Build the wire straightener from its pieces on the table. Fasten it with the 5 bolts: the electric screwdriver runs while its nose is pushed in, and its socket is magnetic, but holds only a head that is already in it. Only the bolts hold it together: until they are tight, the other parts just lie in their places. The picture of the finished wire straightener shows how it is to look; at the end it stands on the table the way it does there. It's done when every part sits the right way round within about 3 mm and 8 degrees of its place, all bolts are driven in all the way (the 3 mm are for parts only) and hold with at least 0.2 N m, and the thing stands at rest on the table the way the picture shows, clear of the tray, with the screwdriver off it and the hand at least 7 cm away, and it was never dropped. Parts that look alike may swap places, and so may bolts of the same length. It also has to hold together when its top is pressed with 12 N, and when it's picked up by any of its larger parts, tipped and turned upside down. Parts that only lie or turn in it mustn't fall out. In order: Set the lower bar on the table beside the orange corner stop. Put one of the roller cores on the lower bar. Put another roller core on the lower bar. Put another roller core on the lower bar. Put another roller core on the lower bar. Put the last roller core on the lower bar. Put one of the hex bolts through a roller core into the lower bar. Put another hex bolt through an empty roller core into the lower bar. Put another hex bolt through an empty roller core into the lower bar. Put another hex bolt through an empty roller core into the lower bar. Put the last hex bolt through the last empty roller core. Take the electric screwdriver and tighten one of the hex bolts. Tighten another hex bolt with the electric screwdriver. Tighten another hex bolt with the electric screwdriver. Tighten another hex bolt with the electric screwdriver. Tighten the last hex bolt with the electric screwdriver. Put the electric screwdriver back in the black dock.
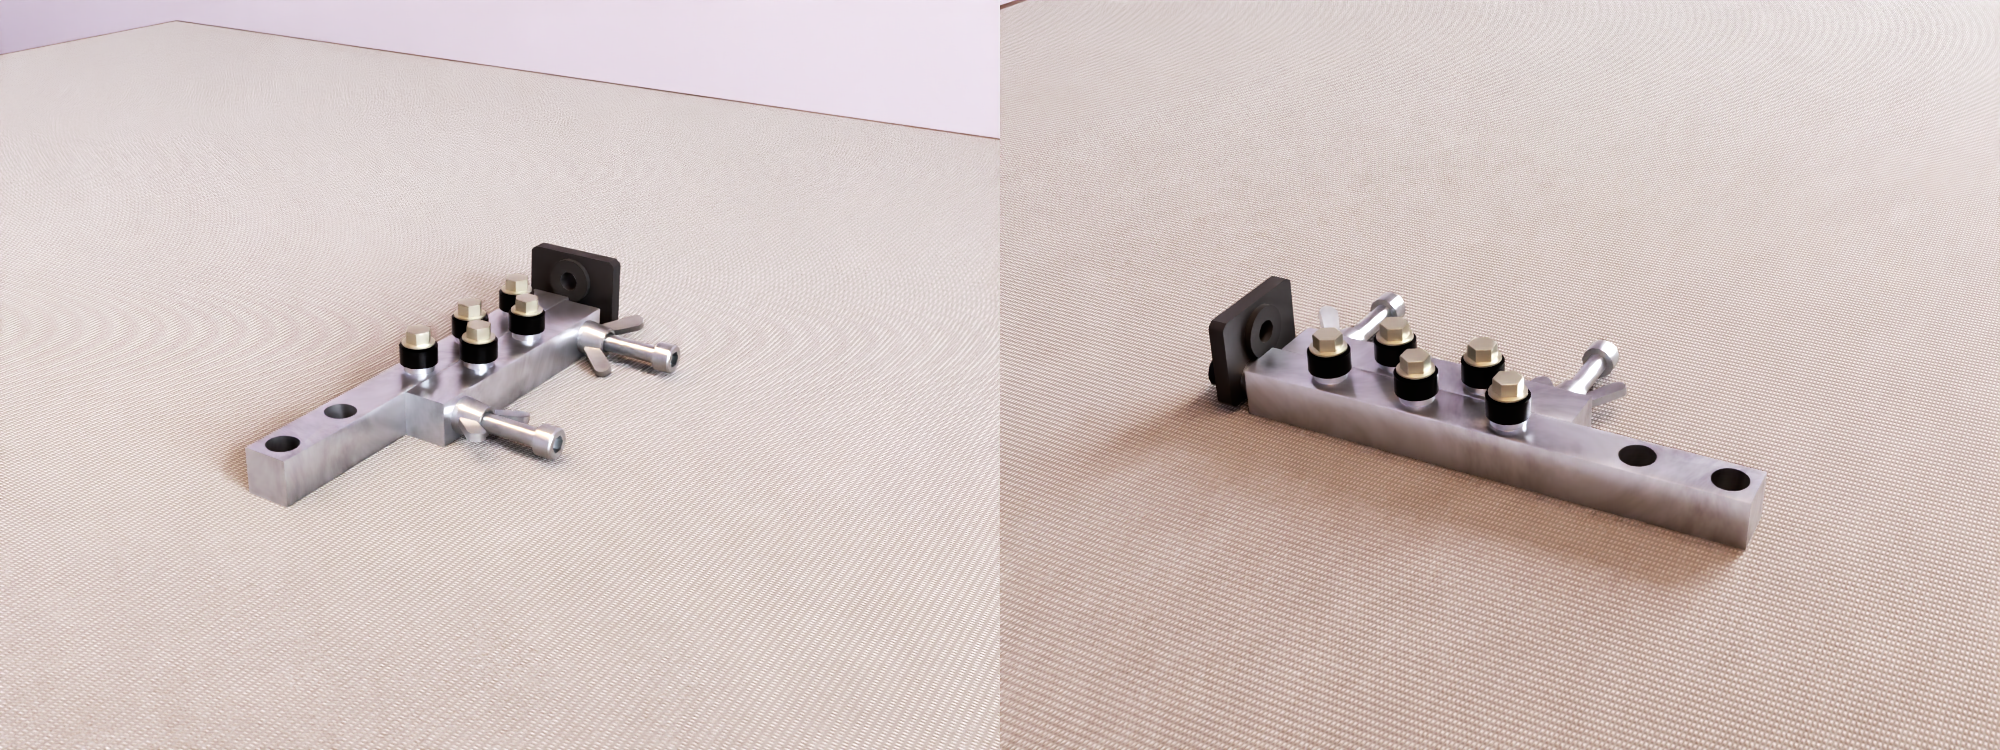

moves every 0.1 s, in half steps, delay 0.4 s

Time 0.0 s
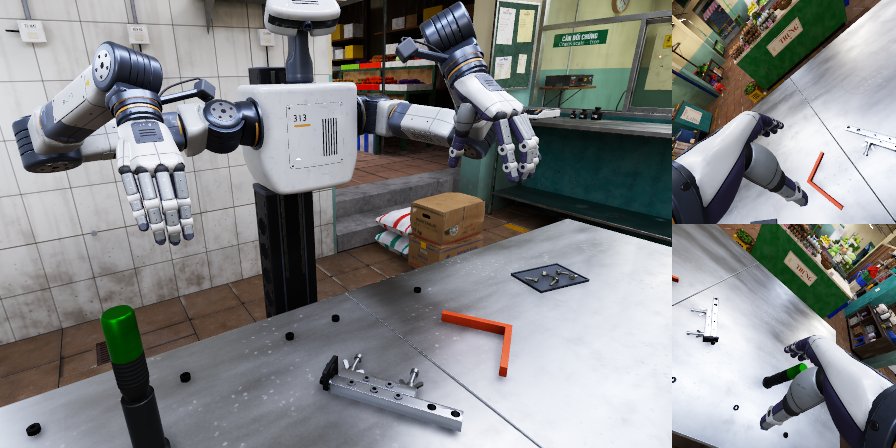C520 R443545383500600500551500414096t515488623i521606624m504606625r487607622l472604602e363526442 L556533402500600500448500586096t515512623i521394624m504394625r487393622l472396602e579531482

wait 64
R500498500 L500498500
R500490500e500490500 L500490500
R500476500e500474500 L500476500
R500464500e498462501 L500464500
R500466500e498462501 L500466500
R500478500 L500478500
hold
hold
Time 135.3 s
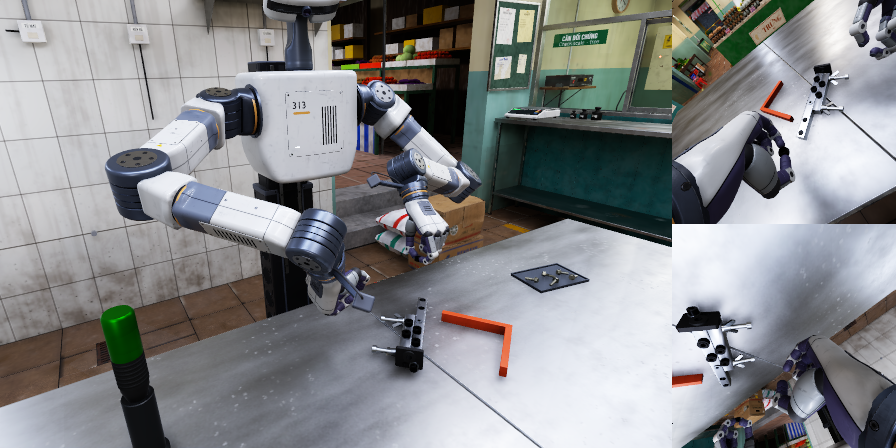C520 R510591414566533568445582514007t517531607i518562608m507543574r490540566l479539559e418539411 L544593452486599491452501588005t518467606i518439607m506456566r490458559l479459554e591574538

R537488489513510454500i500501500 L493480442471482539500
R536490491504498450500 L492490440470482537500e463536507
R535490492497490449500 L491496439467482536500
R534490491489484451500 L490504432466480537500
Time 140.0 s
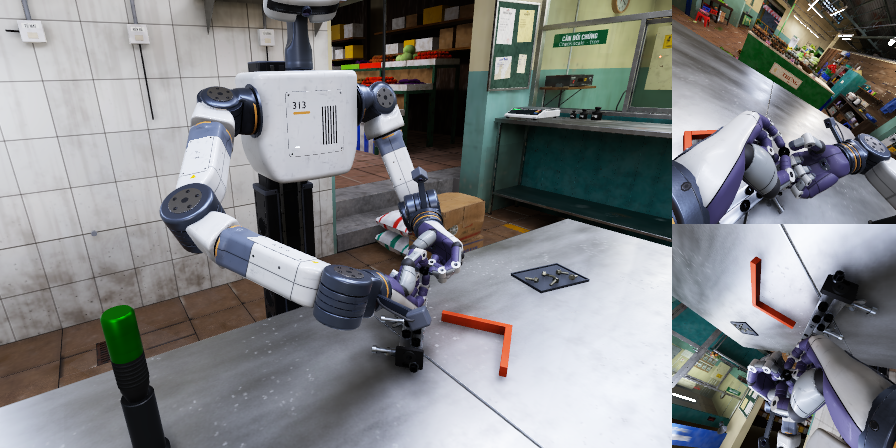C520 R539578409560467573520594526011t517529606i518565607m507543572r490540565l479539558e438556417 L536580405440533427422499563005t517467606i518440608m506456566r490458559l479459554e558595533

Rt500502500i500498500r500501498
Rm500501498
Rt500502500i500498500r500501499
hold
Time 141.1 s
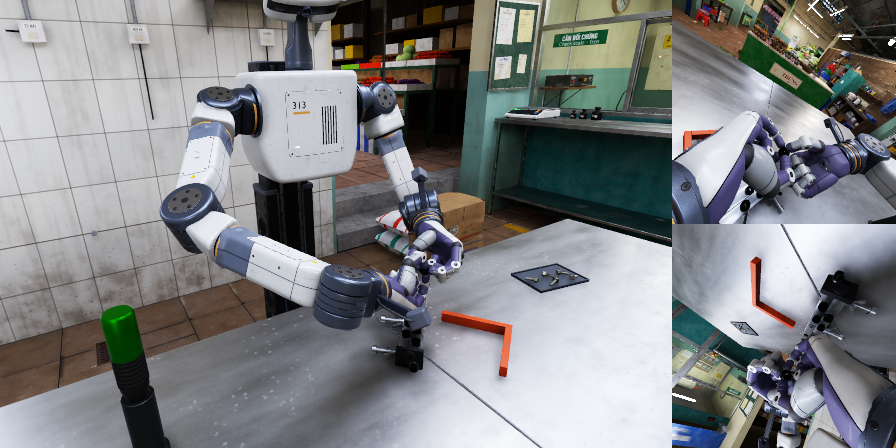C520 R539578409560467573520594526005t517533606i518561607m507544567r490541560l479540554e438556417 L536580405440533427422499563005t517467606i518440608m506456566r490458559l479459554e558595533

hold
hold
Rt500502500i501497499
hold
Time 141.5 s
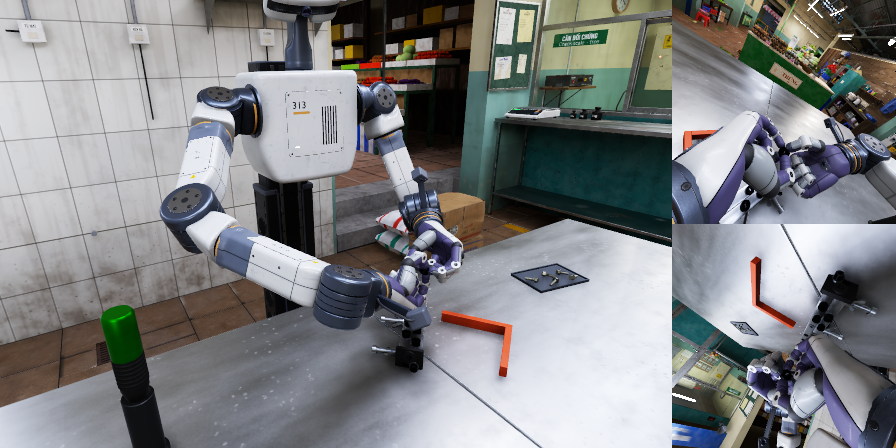C520 R539578409560467573520594526005t518533605i518561607m507544567r490541560l479540554e438556417 L536580405440533427422499563004t517467606i518440608m506456566r490458559l479459554e558595533

hold
Rt500503499i500497499
hold
hold
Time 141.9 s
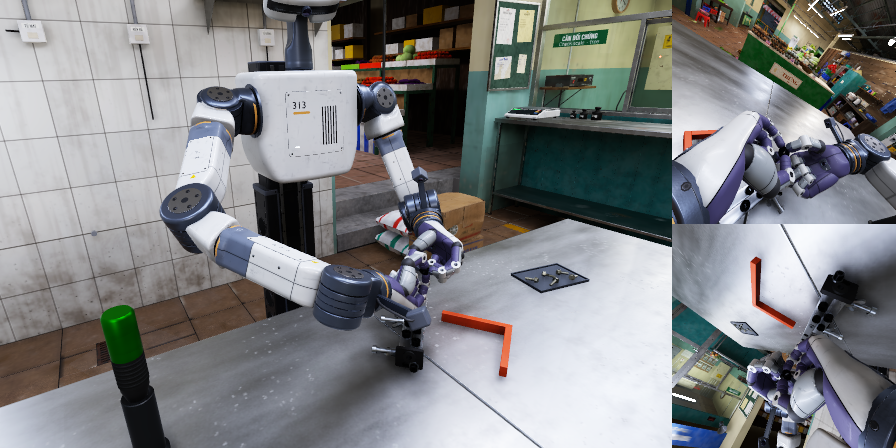C520 R539578409560467573520594526005t518533606i518561608m507544567r490541560l479540554e438556417 L537580405440533427422499563004t517467606i518440608m506456566r490458559l479459554e558595533

hold
hold
hold
hold
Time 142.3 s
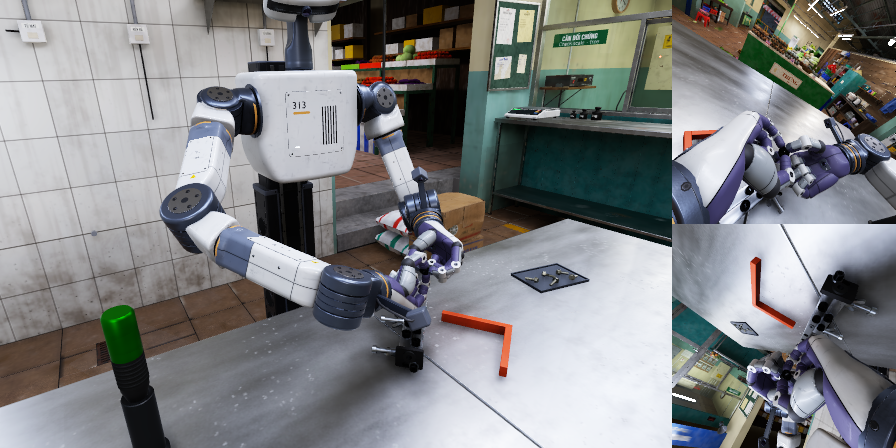C520 R539578409560467573520594526004t517533606i518561608m507544567r490541560l479540554e438556417 L536580405440533427422499563004t517467606i518440608m506456566r490458559l479459554e558595533

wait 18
Lt500499499i500502499
Lt500499500i500501500
Lt500502500i500498500
Lt500504501i500496500
Lt500507501i499494500m500500501r500500501l500500501
Lt500505501i499495500m500501504r500501503l500501502
Lt500502499m500501505r500501505l500501504
Lt500500499m500500505l501502503
R497500499 L501500502m500500504r500500503l500501503
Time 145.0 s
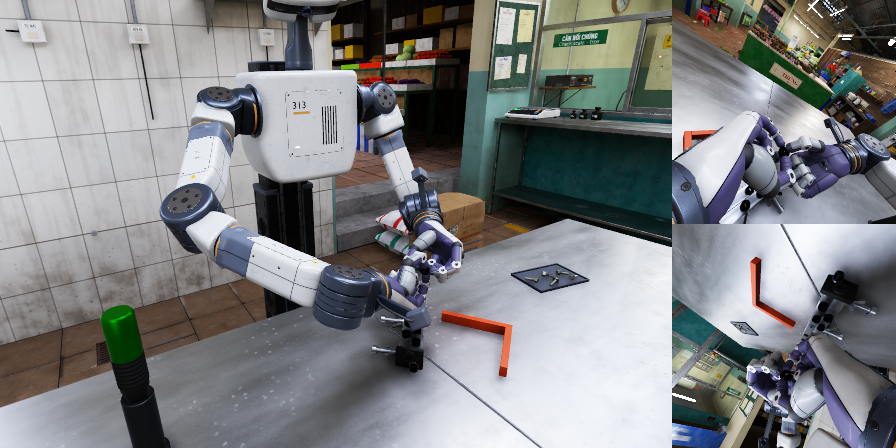C520 R539578409560467573520594526004t517533606i518561608m507544567r490541560l479540554e438556417 L536580405440533427422499563009t517470607i518437608m506456566r490458559l479459554e558595533

R494502494 L506498506
R490504490 L511496512
R488508486 L515492519e524494514
R490508485497500499500 L523490521502502499500
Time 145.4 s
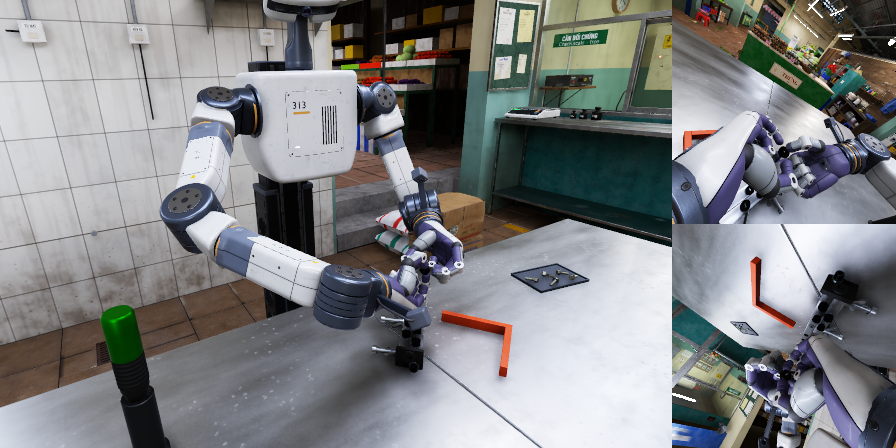C520 R539578409560467573520594526004t517533606i518561608m507544567r490541560l479540554e438556417 L536580405440533427422499563014t517474606i517432608m506456572r490459564l479461558e558595533

R495504491487496498500 L538490527506506494500
R500502500473492497500 L549492530514514488500t500499500i500501500
R501506502459490495500e491474487 L560494533522522479500
R501508502450488493500 L564498533527530471500
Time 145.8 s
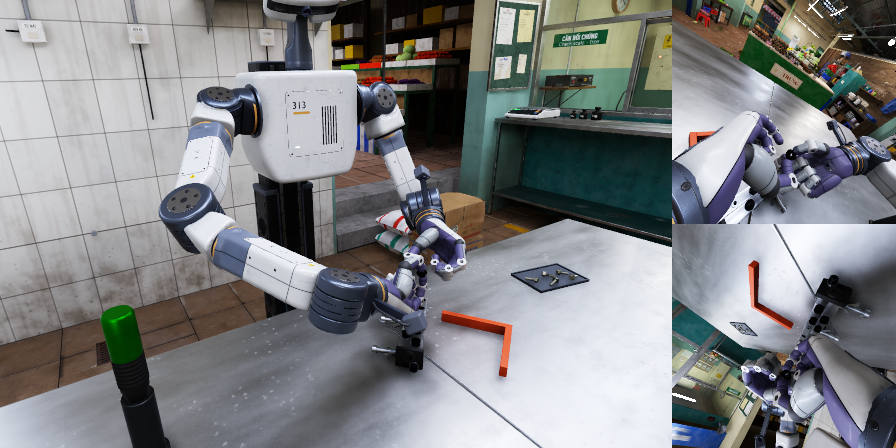C520 R536579407560467573520594526004t517533606i518561608m507544567r490541560l479540554e438556416 L539579408440533427422499563014t517474606i517432608m506457574r490459565l478461559e563594536

R500510500450484491500 L564504529528532468500t500497499i500503499m500500498r500500498l501499498
R501510502448482492500 L562508525526534468500m500500497r500500497
R504510503449482494500 L557508525523534467500m500500497l501500497
R504510503448482492500 L558508527522536465500t500498500i500502500m500500497r500500497l500500498
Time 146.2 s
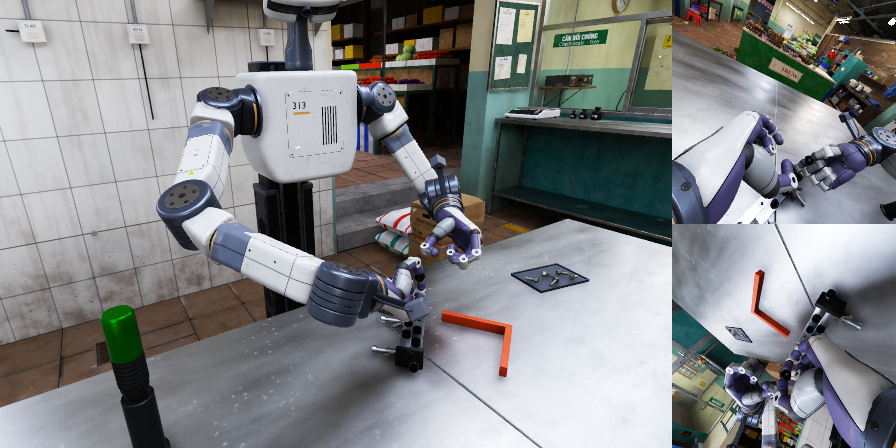C520 R536581407555483582522597505004t517533606i518561608m507544567r490541560l479540554e436552414 L550578415437549439430499572013t517473606i517433608m506457574r490459565l478461559e584581539

R502514504449480494500 L554510527519538464500m500500497r500500497l500500498
R502512504450480493500 L549514528515538464500r500499498l500499498
R501512506450478493500 L548518528512538464500t500498500i500502500m500499498
R499514507449476494500 L550520529510540465500r500499499l500499499
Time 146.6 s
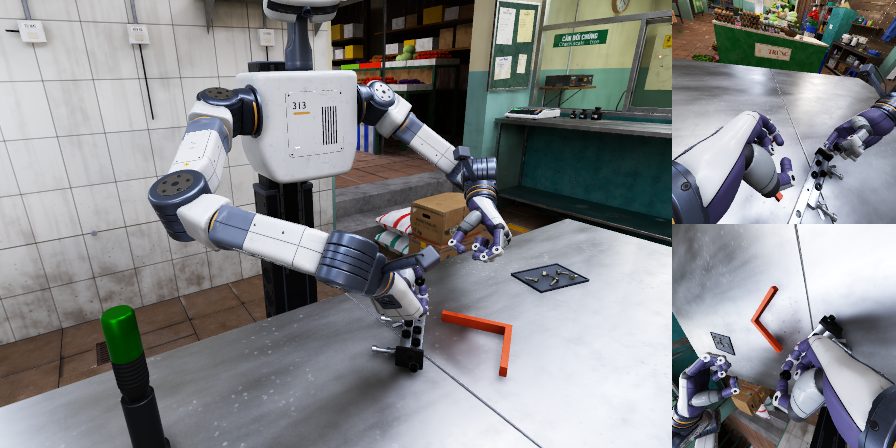C520 R536584408543513589529592472004t517533606i518561608m507544567r490541560l479540554e435548413 L562581422440573466450500586009t517470605i518436607m506457571r490459563l479461557e599563539

R500516509450476496500 L553520530506540465500i500502500
R502518508451476495500 L554522532502542467500t500501501i500499501m500501507r500500502l500501502
R503518510451476495500 L552524533501544470500l500501502
R503518510451474495500 L555528534500544470500
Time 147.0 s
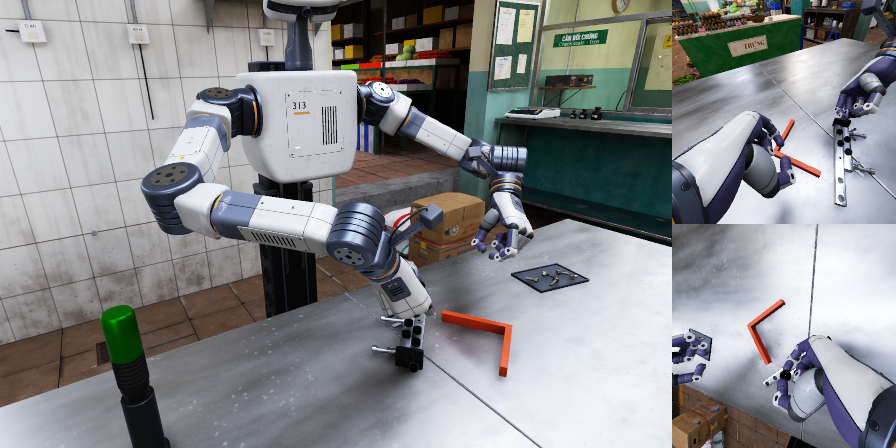C520 R536588408531544584540575447004t517533606i518561608m507544567r490541560l479540554e433544411 L574585429456589489475500597006t517468606i518438607m506456567r490459560l479460555e603555539

R502520508452474497500 L559530536496546472500r500500502l500500502
R500524509452474497500 L563536540495548475500
R500524512452474499500 L566540541493548479500r500500502l500500502
R500524512452474499500 L567542543493550483500r499500502l500500502
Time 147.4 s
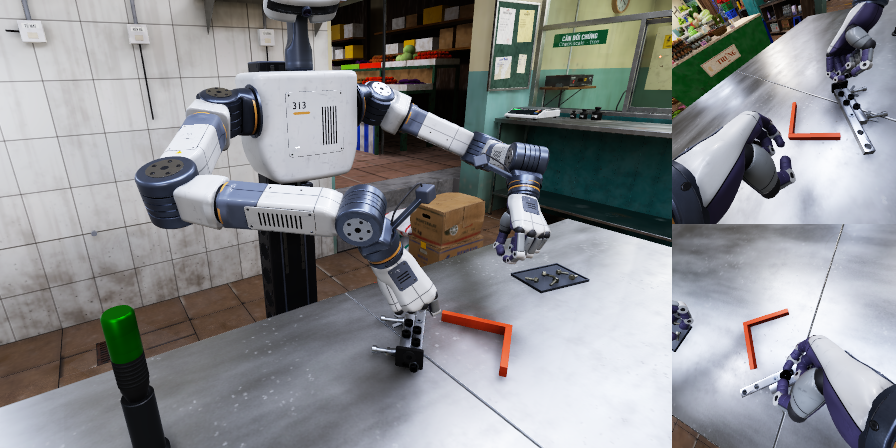C520 R536593409519571567553550432004t517533606i518561608m507544567r490541560l479540554e431542410 L586590436476597501506500600006t517468606i518437608m506457573r490458562l479460556e605552542

R501526511451474502500i501497498 L573540546495552487500r500501503
R500530509454476503500 L575538545495550491500r500501501
R500532509456478504500 L571540541495542496500r500501501
R500534509462482505500 L561538537498532496500e498498485
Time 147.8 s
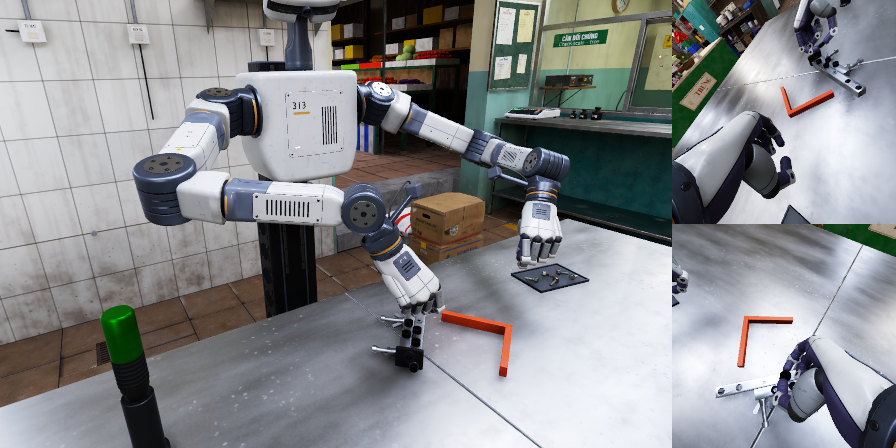C520 R536599410509591541568525431004t517533606i518561608m507544567r490541560l479540554e431541410 L600598445494600502540500592007t517469607i518437608m506457574r490458564l479460558e606552546

R499532507472486504500 L549528528499520498500
R498524505485492502500 L531518515
R496514502
L503502501
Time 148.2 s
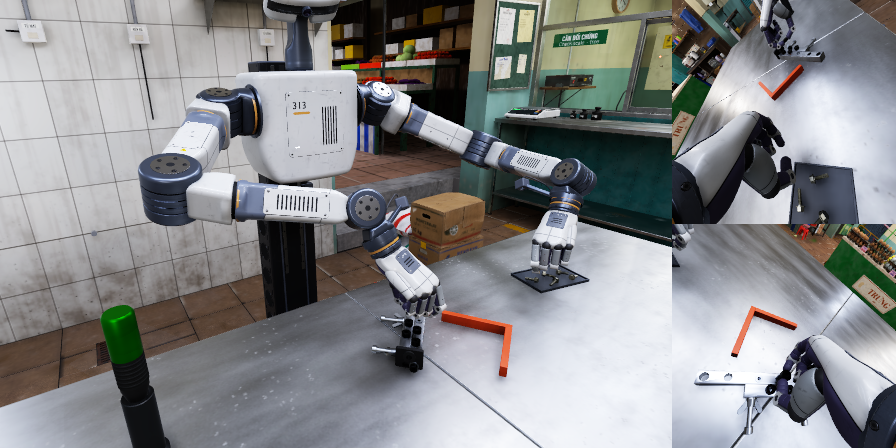C520 R535605411502599510579504439004t517533606i519561607m507544567r490541560l479540554e433542411 L616607454499600500568500574007t517469607i518437608m506457574r490460566l479460559e605552544

hold
hold
hold
Ri500498499
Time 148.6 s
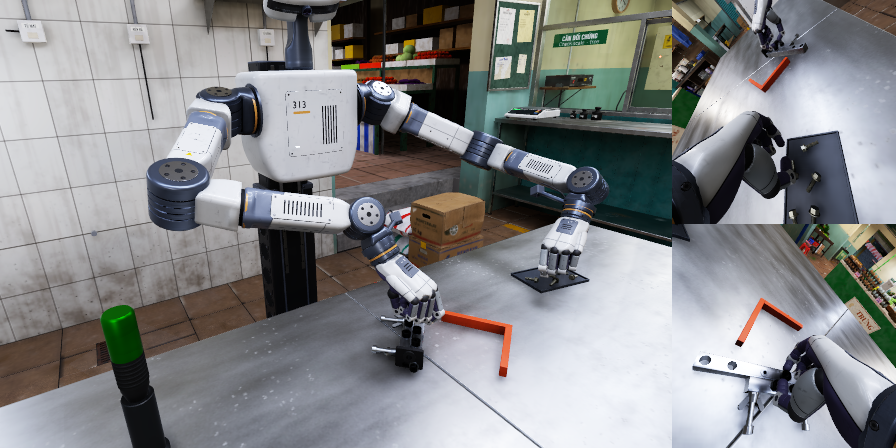C520 R535610412501600500582499443004t517533606i519561607m507544567r490541560l479540554e434544411 L621610457499600500572501570007t517469607i518437608m506457574r490460566l479460559e605552543

hold
hold
hold
hold
hold
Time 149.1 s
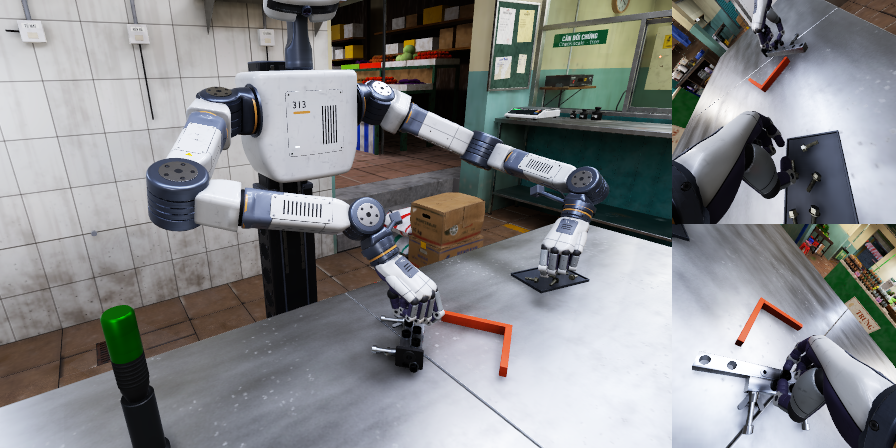C520 R535610412501600500582499443004t517533606i518561607m507544567r490541560l479540554e434544411 L621610457500600500572500570007t517469607i518437608m506457574r490460566l479460559e605552543

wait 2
R506500506
R513502520
R518504529
R516508525
R510512515
R504514507
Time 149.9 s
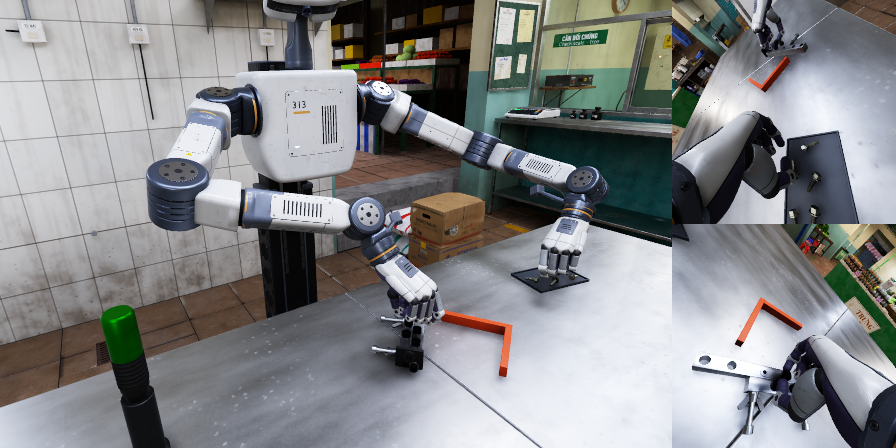C520 R536610412501600500582499442004t517533606i518561607m507544567r490541560l479540554e435544411 L621610457500600500572500570007t517469607i518437608m506457574r490460566l479460559e605552543

R501514502
R500510500
R500506500
R499504498
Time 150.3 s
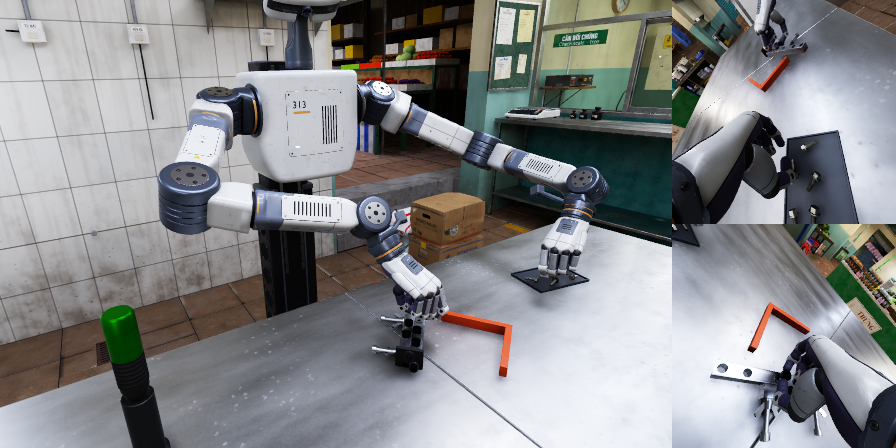C520 R539612417501600500582499443004t517533606i518561607m507544567r490541560l479540554e438546412 L621610457500600500572500570007t517469607i518437608m506457574r490460566l479460559e605552543

hold
R497504499
Rt500501500i500498500 L500500500
Rt500500501i500499500
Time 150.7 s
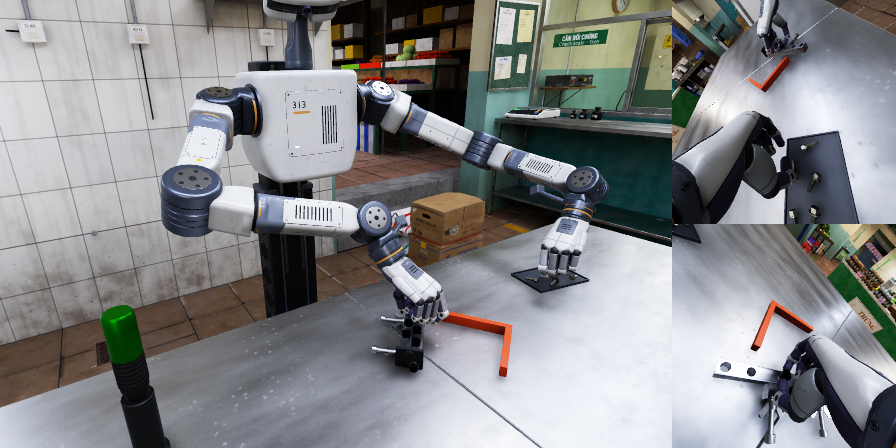C520 R539613417501600500582499443004t517533606i518561607m507544567r490541560l479540554e438547413 L621610457500600500572500570007t517469607i518437608m506457574r490460566l479460559e605552543

Rt500497501i500502500
Rt500495501i500504499
Rt500495501
Rt500497500
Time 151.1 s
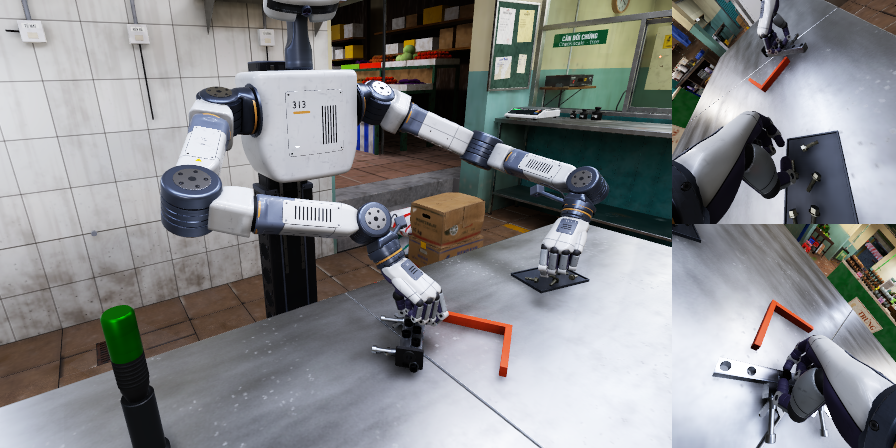C520 R539614417501600500582499443004t518534605i518562608m507544567r490541560l479540554e438547413 L621610457500600500572500570007t517469607i518437608m506457574r490460566l479460559e605552543

Rt500498500
hold
Rm500500501r500500501l500500501
Rm500500503r500500502l500500502
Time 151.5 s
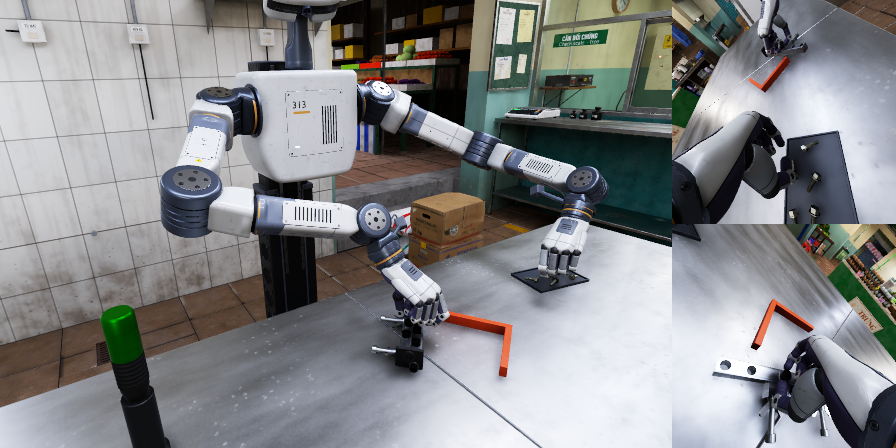C520 R538614417501600500582499443011t517529606i518565607m507544567r490541560l479540554e438547413 L621610457500600500572500570007t517469607i518437608m506457574r490460566l479460559e605552543

hold
hold
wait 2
Rr500499500
hold
